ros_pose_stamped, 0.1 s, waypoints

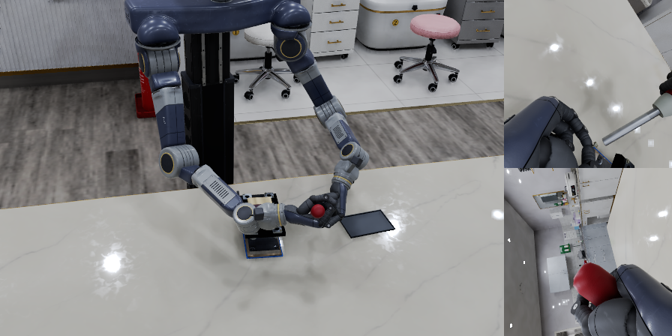R 625 92 266, -8 79 61, 80 41 -44, 0, tips 35 62 103, 20 36 71, 6 36 68, -9 33 63, -22 31 60. L 517 98 101, 2 -97 -24, -77 -17 61, 0, tips 18 -40 106, 19 -52 108, 6 -45 63, -10 -43 56, -22 -42 51. Base. Camera 1620 -558 1149, -76 32 -57, 38 93 2
right_pose: {position: {x: 0.6248, y: 0.0923, z: 0.2655}, orientation: {x: -0.379, y: -0.229, z: -0.387, w: 0.809}}
right_gripper: {position: 0.0000}
right_thumb: {thumb_x: 0.0350, thumb_y: 0.0625, thumb_z: 0.1030}
right_index: {index_x: 0.0197, index_y: 0.0357, index_z: 0.0706}
right_middle: {middle_x: 0.0056, middle_y: 0.0364, middle_z: 0.0682}
right_ring: {ring_x: -0.0091, ring_y: 0.0326, ring_z: 0.0631}
right_little: {little_x: -0.0222, little_y: 0.0313, little_z: 0.0600}
left_pose: {position: {x: 0.5172, y: 0.0979, z: 0.1008}, orientation: {x: 0.716, y: -0.328, z: 0.271, w: 0.553}}
left_gripper: {position: 0.0000}
left_thumb: {thumb_x: 0.0179, thumb_y: -0.0399, thumb_z: 0.1064}
left_index: {index_x: 0.0191, index_y: -0.0518, index_z: 0.1081}
left_middle: {middle_x: 0.0064, middle_y: -0.0450, middle_z: 0.0626}
left_ring: {ring_x: -0.0097, ring_y: -0.0429, ring_z: 0.0559}
left_little: {little_x: -0.0216, little_y: -0.0420, little_z: 0.0507}
base: {forward: 0.0000, left: 0.0000, turn_left: 0.000}

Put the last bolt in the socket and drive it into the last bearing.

right_pose: {position: {x: 0.6256, y: 0.0928, z: 0.2670}, orientation: {x: -0.378, y: -0.233, z: -0.386, w: 0.809}}
right_thumb: {thumb_x: 0.0340, thumb_y: 0.0645, thumb_z: 0.1021}
right_index: {index_x: 0.0225, index_y: 0.0455, index_z: 0.0557}
right_middle: {middle_x: 0.0046, middle_y: 0.0453, middle_z: 0.0561}
right_ring: {ring_x: -0.0106, ring_y: 0.0435, ring_z: 0.0541}
right_little: {little_x: -0.0221, little_y: 0.0422, little_z: 0.0481}
left_pose: {position: {x: 0.5162, y: 0.0987, z: 0.1001}, orientation: {x: 0.717, y: -0.328, z: 0.270, w: 0.553}}
left_thumb: {thumb_x: 0.0201, thumb_y: -0.0559, thumb_z: 0.0970}
left_index: {index_x: 0.0231, index_y: -0.0358, index_z: 0.0942}
left_middle: {middle_x: 0.0063, middle_y: -0.0450, middle_z: 0.0632}
left_ring: {ring_x: -0.0099, ring_y: -0.0431, ring_z: 0.0567}
left_little: {little_x: -0.0214, little_y: -0.0414, little_z: 0.0514}
base: {forward: 0.0003, left: -0.0008, turn_left: 0.000}
